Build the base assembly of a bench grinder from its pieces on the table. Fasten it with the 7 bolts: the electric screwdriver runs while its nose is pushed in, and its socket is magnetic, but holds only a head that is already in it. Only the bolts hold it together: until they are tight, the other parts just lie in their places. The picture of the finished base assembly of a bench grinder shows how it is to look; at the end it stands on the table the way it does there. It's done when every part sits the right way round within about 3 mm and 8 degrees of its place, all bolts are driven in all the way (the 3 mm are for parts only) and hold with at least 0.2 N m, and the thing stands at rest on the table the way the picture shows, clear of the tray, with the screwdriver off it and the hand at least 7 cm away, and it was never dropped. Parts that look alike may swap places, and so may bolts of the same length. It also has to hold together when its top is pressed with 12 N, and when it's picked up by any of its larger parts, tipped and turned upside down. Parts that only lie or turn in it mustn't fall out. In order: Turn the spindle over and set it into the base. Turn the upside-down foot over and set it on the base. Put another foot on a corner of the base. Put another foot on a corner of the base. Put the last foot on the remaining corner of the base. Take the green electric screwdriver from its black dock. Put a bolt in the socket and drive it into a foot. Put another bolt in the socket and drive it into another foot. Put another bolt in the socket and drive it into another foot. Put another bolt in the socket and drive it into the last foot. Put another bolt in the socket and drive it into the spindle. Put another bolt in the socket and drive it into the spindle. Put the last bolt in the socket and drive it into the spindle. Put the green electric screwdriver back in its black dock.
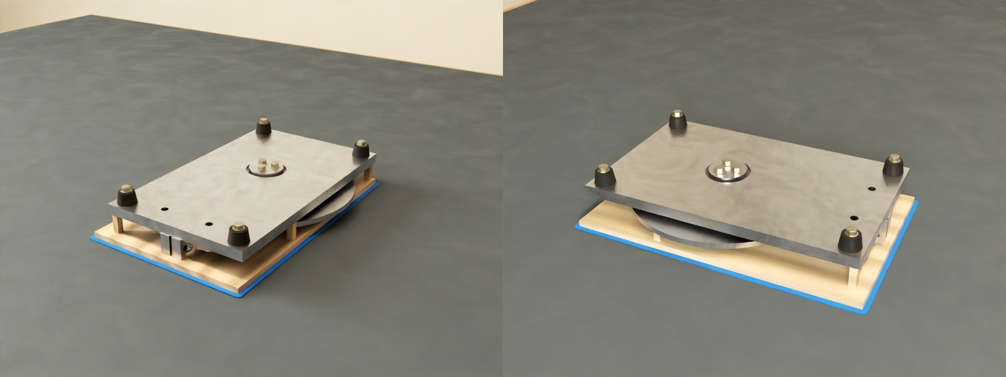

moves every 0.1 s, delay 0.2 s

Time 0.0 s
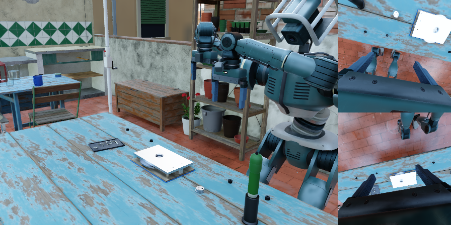C517 R538565572500600499565500424110e545521646 L553573508500600500435500576110e611537464

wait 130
R500498500 L500498500
R500492500e500492500 L500492500e500492500
R500485500e500484500 L500485500e500484500
R500483500 L500483500
R500489500e500489500 L500489500e500489500
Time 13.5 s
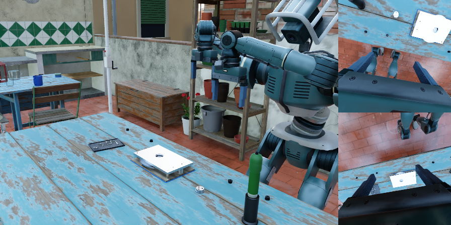C517 R538562572500600499565500424110e545520646 L553570508500600500435500576110e611535464

hold
hold
hold
hold
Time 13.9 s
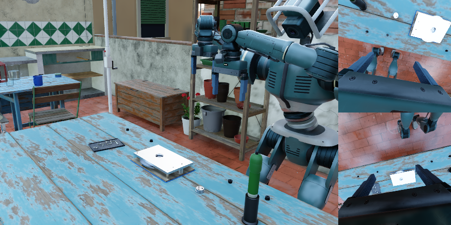C517 R538558572500600499565500424110e545515646 L553566508500600500435500576110e611530464

hold
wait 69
R497498503
R492495508499500501500
R485489514498500503500
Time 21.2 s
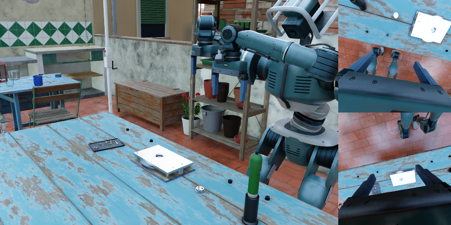C517 R538558572500600499565500424110e545515646 L553566508500600500435500576110e611530464

R478482520498500505500
R478477520497500508500
R484474513495500511500
R498479498495500512500
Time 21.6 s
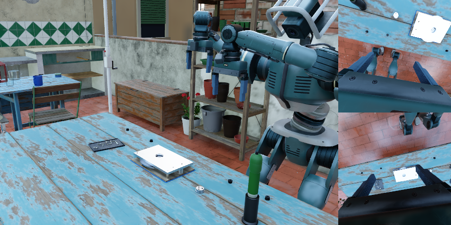C517 R531553579495600497565501424110e545521650 L553566508500600500435500576110e611530464

R514491480496500510500
R521500472497500507500
R518503477498500504500
R511503487498500502500
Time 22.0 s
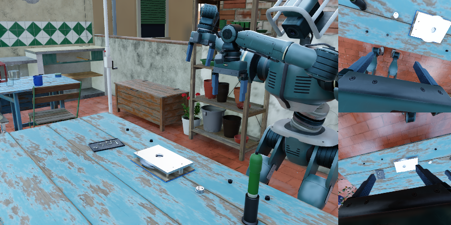C517 R532546576479597490564506424110e548520652 L553566508500600500435500576110e611530464

R505502495
hold
hold
hold
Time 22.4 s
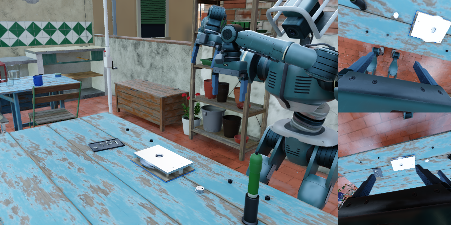C517 R536547571476596489564507424110e549514649 L553566508500600500435500576110e611530464

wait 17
R499500501500501499500
R499500503499502499500
R498500505498502498500e501506506
R497500507497502498500
R497500508497503497500e502511509
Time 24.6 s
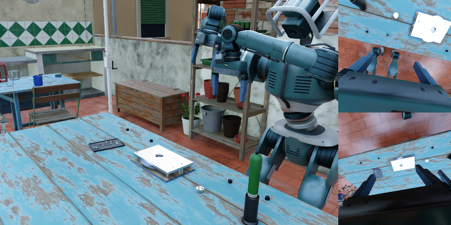C517 R536547571477597488563506423110e549515650 L553566508500600500435500576110e611530464

R497502508497503496500e503512510
R497502508496503496500e502514510
R498503508495503495500e500518510
R498504508495503495500e499520509
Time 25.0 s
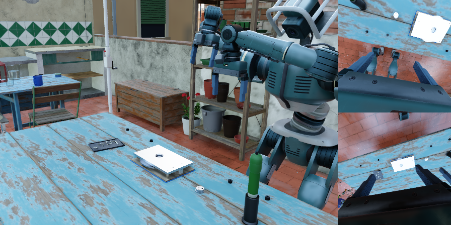C517 R534547574481597484560499420110e550519653 L553566508500600500435500576110e611530464

R499504507495502494500e498522508
R499505505494501493500e497523506
R500506503494500493500e495524504
R502507501494499493500e493525501
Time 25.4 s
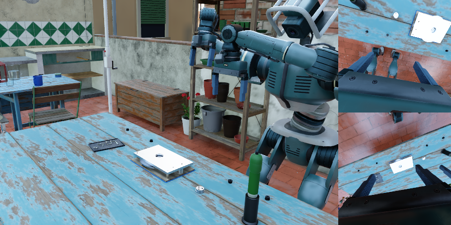C517 R534549578487597477557488419110e550528657 L553566508500600500435500576110e611530464

R503507498495497493500
R504506495495495493500
R505506492496494493500e488520492
R506505490497493494500e484522487
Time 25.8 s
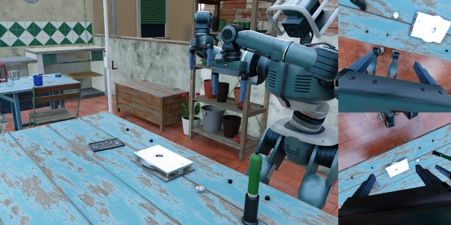C517 R534551578498595468556475421110e546539658 L553566508500600500435500576110e611530464

R507504488497492495500e481520483
R508502486498491496500e482514481
R510501485500490497500e481509479
R511500484501489498500e482504477 Le500503500
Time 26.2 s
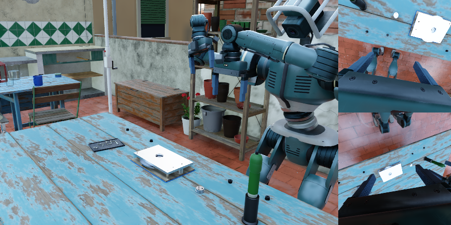C517 R537553574510592463562465429110e540548653 L553566508500600500435500576110e611530464

R511499484502488499500e483500476
R512495484503487501500e481496472 Le500503501
R512494484503488502500e484488474
R512496487505490503500e487489475
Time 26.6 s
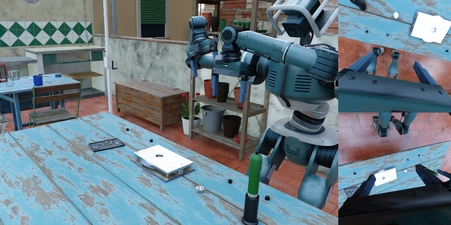C517 R541554567518592466571464439110e532551644 L553567508500600500435500576110e611530463

R511495488505490504500e489483477 Le500501501
R510497490506491505500e492482480
R508495492506493506500e494482479
R507494492506493506500e496479481 Le501497501
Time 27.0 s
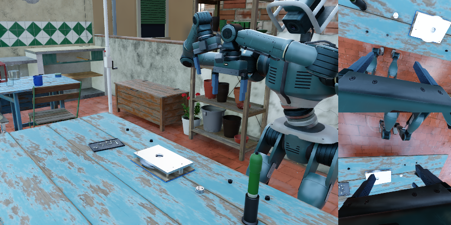C517 R545552561519595476581471450110e526545634 L553566508500600500435500576110e611529463

R507495494506494506500e498479484
R506496496506495506500e499479486
R504496497506496507500e500481488
R503496498505497506500e502482490 L500500500
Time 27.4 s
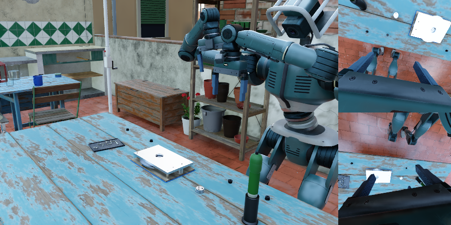C517 R549550558513598487588483456110e523536625 L553566508500600500435500576110e611531464

R503497498504498505500e502485492
R502497499504499505500
R501498499503499504500e502488495
R501498500502499503500
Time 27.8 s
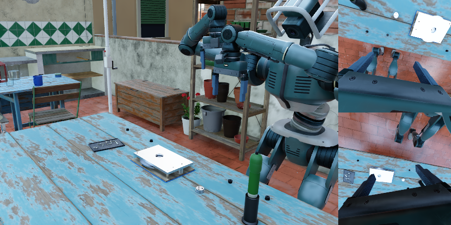C517 R550548556505600496591494459110e524529621 L553566508500600500435500576110e611531464

hold
R500500500501500501500
hold
hold
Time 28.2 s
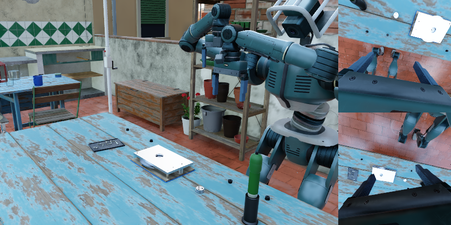C517 R551547556500600499592499460110e524525619 L553566508500600500435500576110e611530464

hold
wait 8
B501497500
B503493500
B506488500
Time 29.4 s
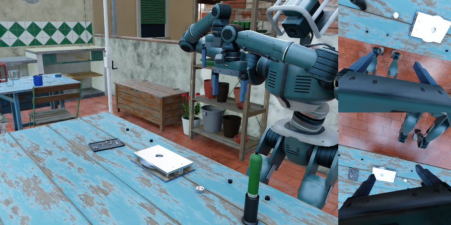C517 R551547556500600500592500460110e524525619 L553566508500600500435500576110e611530464

B508484500
B510479500
B511476501
B513472501
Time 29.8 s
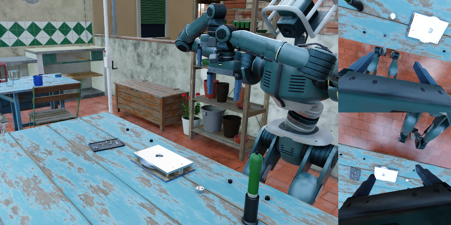C517 R546547558500600500592500460110e519525621 L548566510500600500435500576110e606530466

R500500500 B515470500
B516467500
B516465500
B517463501
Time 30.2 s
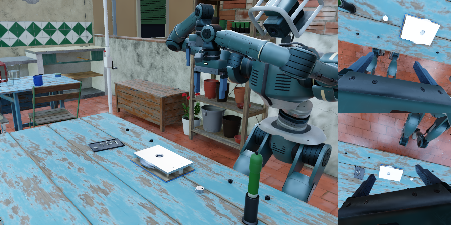C517 R533547564500600500592500460110e508525626 L535566515500600500435500576110e595530471

B518462501
B519461501
B518462500
B518462500
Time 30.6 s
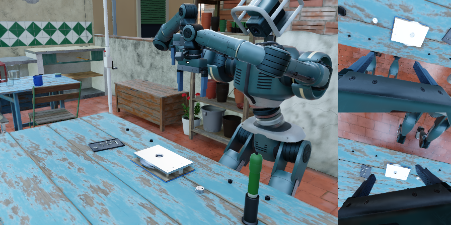C517 R517547571500600500592500461110e492525632 L519566522500600500434500575110e579530478

B517463500
B517465501
B516468501
B514470500
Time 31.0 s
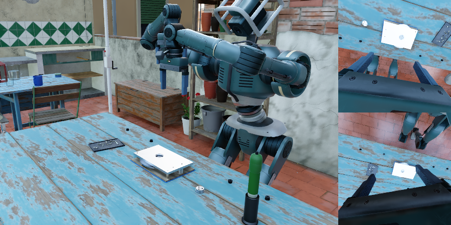C517 R500547578500600500592500461110e475525640 L502566530500600500434500575110e563530485

B512473500
B511476500
B510480500
B508484500
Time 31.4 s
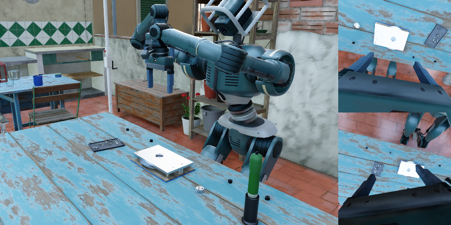C517 R489547583500600500592500461110e462525645 L491566535500600500434500575110e550530491

B505489500
B503493500
hold
hold
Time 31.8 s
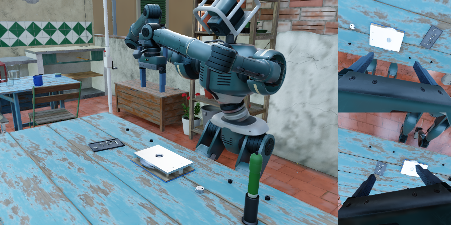C517 R481547586500600500592500461110e454525649 L484566538500600500434500575110e542530494

hold
hold
hold
hold
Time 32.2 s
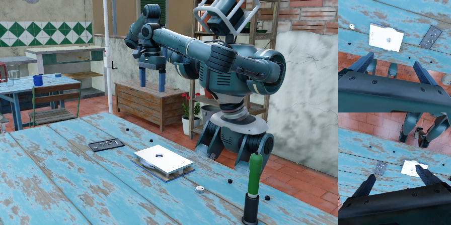C517 R481547587500600500592500461110e454525649 L483566538500600500434500575110e542530494

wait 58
L501501499500499500460
L504506495500498500460e507496494
L509513489500496500460e513495488
L516521481500493500460
L521528475500490500463
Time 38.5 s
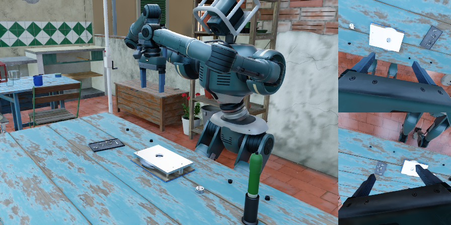C517 R481547587500600500592500461110e454525649 L484567537500600500433500574098e543530493

L523531471500488500500
L524531470500488500500
L526531468500489500500
L526531468500489500500
